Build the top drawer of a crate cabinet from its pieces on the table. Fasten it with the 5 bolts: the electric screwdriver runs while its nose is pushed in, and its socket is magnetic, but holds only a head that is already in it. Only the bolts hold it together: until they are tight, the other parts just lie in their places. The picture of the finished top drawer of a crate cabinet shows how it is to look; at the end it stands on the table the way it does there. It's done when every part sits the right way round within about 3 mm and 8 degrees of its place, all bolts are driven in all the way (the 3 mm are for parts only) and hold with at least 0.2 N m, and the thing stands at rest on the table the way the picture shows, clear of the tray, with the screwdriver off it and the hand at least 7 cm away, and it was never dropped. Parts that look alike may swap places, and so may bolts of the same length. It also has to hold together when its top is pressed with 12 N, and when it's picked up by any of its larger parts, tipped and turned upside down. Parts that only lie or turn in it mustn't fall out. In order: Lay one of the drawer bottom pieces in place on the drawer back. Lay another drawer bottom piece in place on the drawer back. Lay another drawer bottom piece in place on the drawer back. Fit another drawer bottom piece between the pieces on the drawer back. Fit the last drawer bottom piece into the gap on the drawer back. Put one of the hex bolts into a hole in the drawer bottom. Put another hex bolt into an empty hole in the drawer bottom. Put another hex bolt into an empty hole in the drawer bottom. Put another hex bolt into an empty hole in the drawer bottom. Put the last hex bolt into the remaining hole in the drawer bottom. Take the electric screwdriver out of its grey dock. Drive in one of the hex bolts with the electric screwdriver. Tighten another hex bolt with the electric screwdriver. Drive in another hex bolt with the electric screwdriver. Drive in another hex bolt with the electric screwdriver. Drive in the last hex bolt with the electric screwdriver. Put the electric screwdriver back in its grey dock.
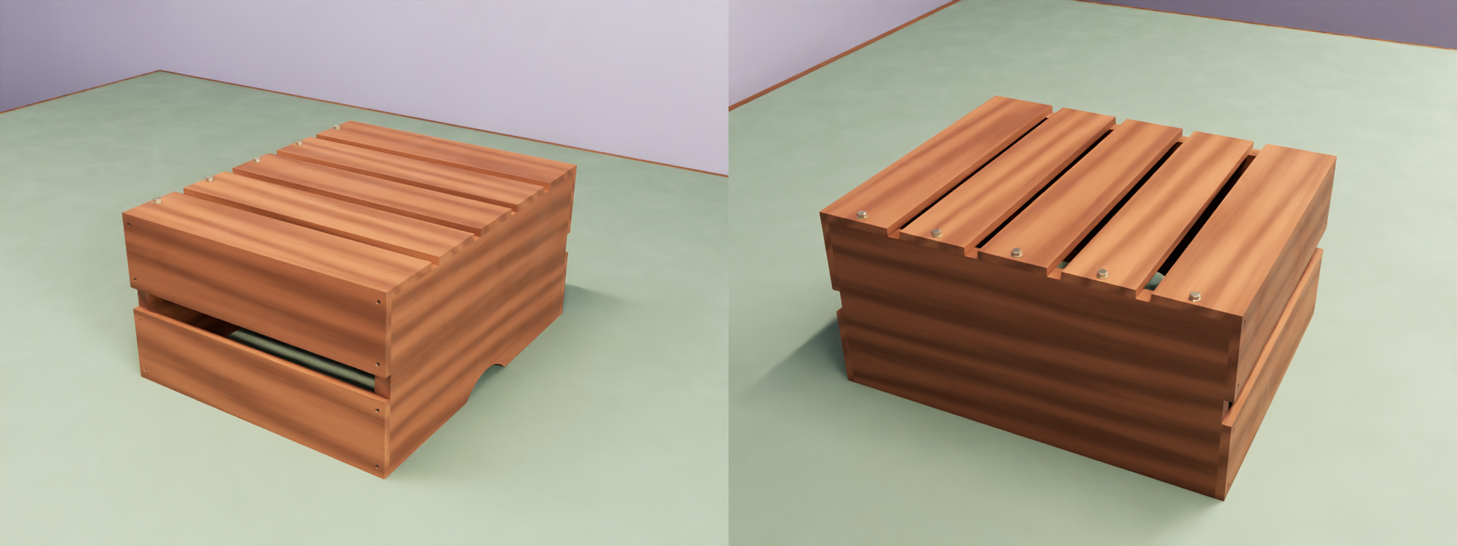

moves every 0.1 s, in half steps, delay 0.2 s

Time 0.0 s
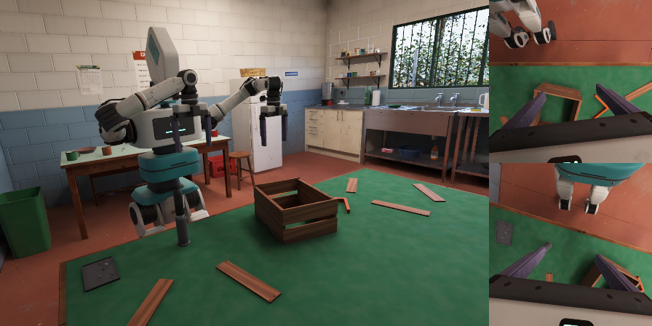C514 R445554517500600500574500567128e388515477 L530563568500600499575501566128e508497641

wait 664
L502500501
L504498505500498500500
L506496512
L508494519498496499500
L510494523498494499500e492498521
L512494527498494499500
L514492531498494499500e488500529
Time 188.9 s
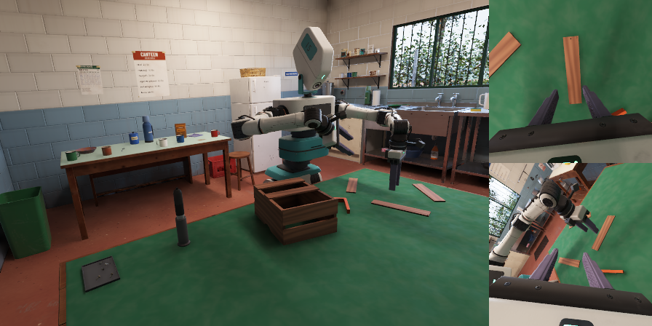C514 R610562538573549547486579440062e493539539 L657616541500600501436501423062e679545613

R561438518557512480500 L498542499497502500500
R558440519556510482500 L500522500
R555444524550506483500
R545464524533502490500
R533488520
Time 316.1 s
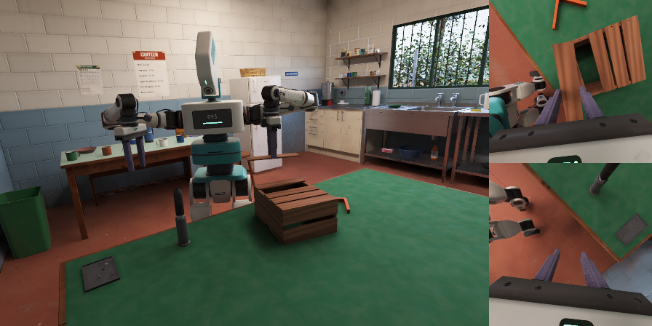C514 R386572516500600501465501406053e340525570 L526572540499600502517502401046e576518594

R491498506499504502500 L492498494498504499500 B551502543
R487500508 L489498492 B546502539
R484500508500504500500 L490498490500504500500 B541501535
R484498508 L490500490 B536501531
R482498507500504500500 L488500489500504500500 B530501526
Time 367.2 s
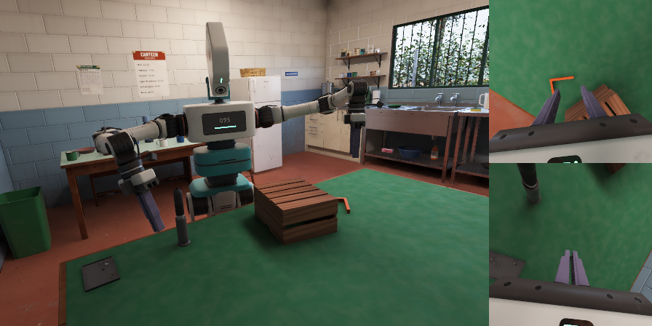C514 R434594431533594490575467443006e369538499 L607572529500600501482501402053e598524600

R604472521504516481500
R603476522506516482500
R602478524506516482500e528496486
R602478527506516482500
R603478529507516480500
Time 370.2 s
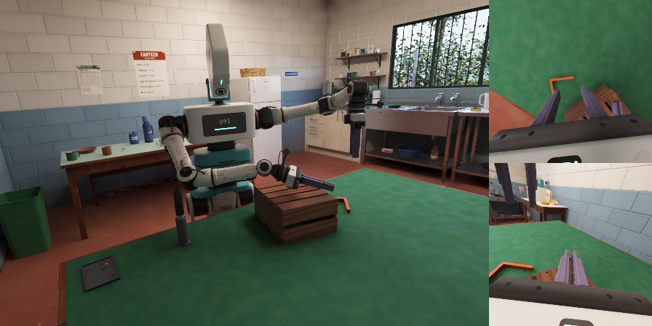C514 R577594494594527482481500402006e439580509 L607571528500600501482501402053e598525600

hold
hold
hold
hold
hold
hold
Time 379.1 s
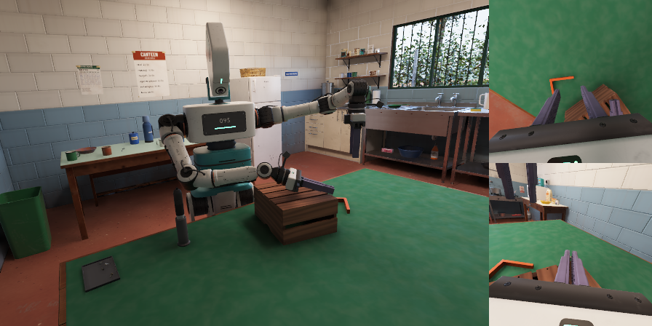C514 R577596495594528482481499402006e439581511 L607572529500600501482501402053e598524600

hold
R502502501
R500504500
R500506500
hold
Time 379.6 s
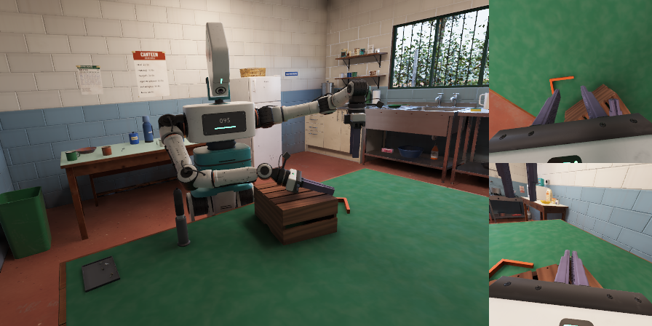C514 R578597495594528482481500402006e439581511 L607572529500600501482501402053e598524600

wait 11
R498506499
hold
R497506498
hold
R497506498
hold
hold
R498506499
R500506500
hold
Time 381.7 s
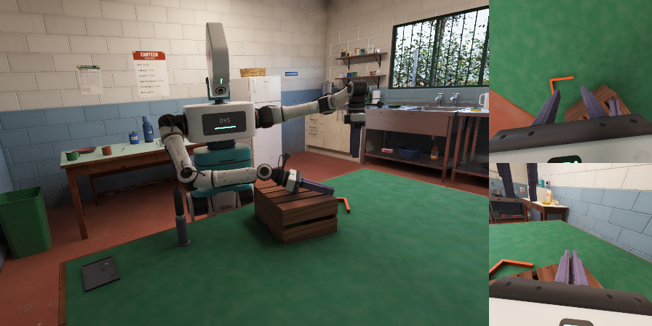C514 R578597495595527482481499402006e439582511 L607571529500600501482501402053e598524600

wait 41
R500506497
hold
R502506497
R504506498
R504506501
hold
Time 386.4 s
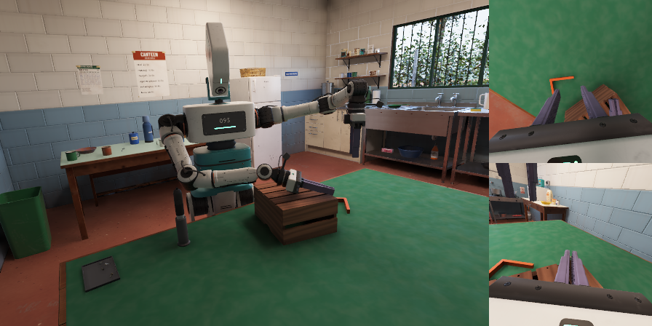C514 R578597495595527482482500402006e439581511 L607571529500600501482501402053e598524600

R500506503
R499506504
R498506503
R496506502
R496506499
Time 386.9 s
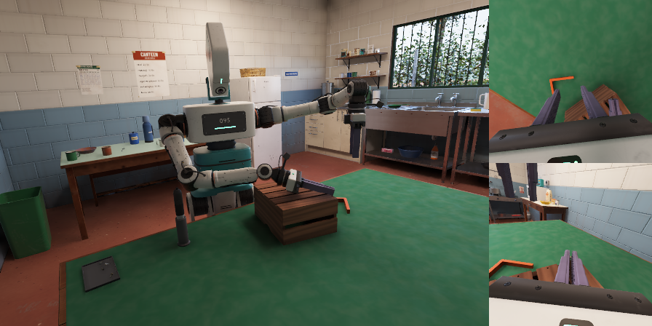C514 R578597495594527481481499402006e439582512 L607572528500600501482501402053e598524600

R497506498
R498506496
R499506494
R500506497
R500506500
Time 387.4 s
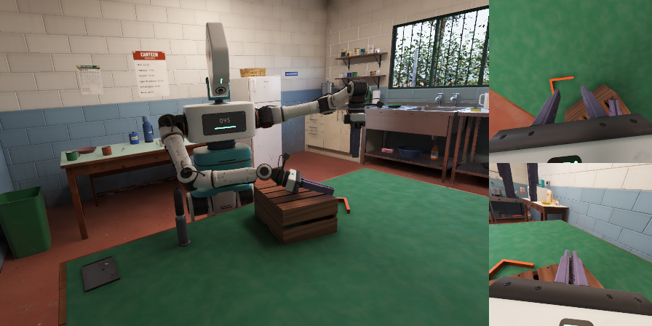C514 R577597495595527482482500402006e438582511 L607571529500600501482501402053e598524600

R502502501
R502500501
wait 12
R500502500
hold
hold
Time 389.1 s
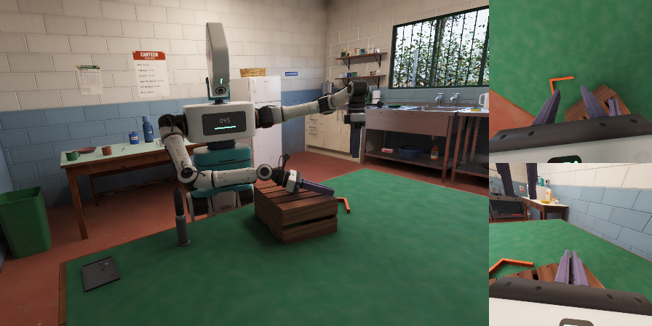C514 R578598495594528482481499402006e439582511 L607572528500600501482501402053e598524600

R502502501500500500515
R502502501500500500508
hold
hold
hold
hold
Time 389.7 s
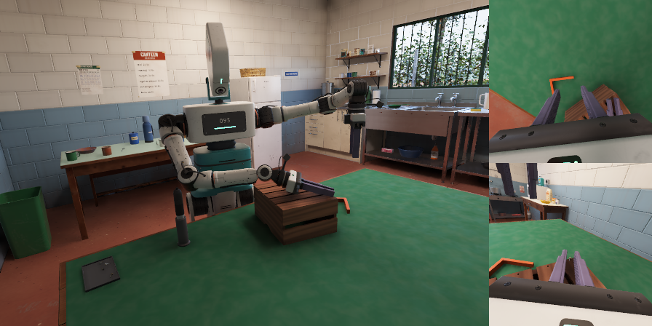C514 R578598495594528482481500402021e439582512 L607572529500600501482501402053e598524600

hold
hold
hold
hold
hold
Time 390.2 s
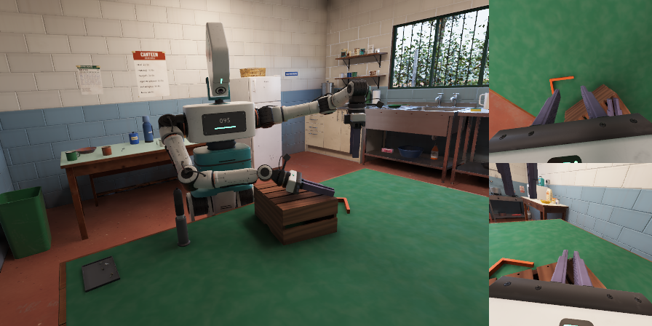C514 R578598495594528482481500402014e439582512 L607572529500600501482501402053e598524600

hold
hold
hold
hold
hold
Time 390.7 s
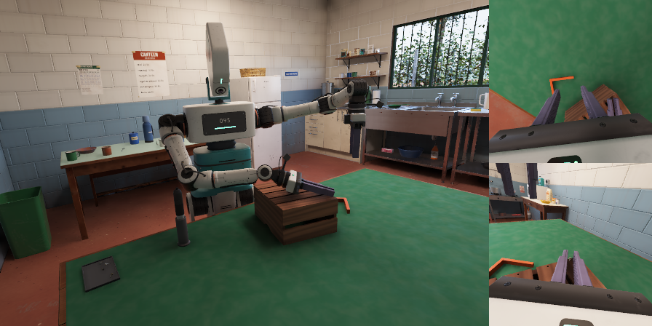C514 R578598495594528482481499402014e439582512 L607572529500600501482501402053e598524600

hold
hold
hold
hold
hold
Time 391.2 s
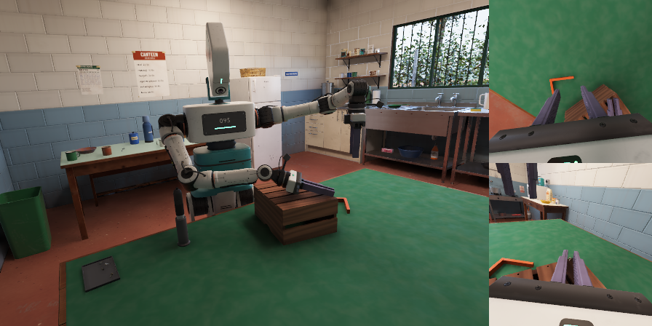C514 R578598495594528482481499402014e439582512 L607572529500600501482501402053e598524600

hold
hold
hold
hold
hold
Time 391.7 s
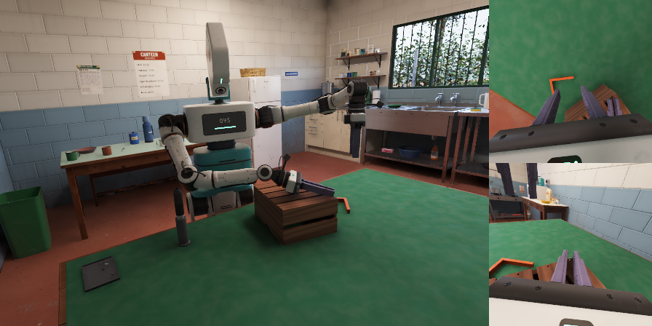C514 R578598495594528482481499402014e439582512 L607572529500600501482501402053e598524600

hold
hold
hold
hold
hold
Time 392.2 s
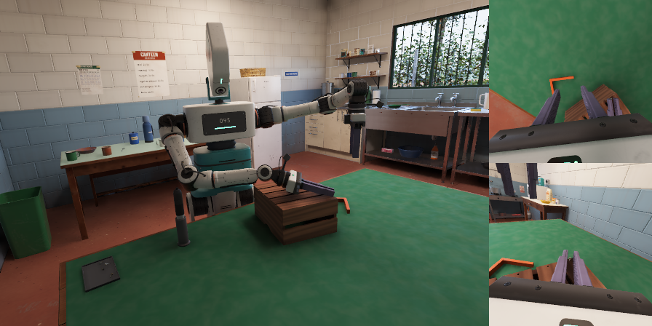C514 R578598495594528482481499402014e439582512 L607572529500600501482501402053e598524600

hold
hold
hold
hold
hold
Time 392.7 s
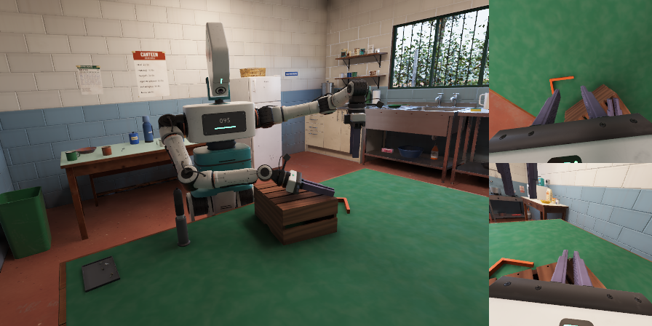C514 R578598495594528482481499402014e439582512 L607572529500600501482501402053e598524600

hold
hold
hold
hold
hold
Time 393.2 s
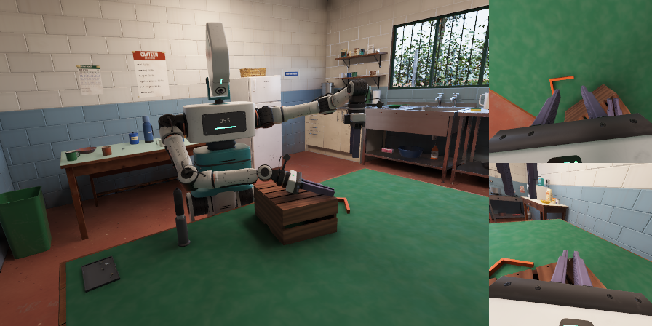C514 R578598495594528482481499402014e439582512 L607572529500600501482501402053e598524600

hold
hold
hold
hold
hold
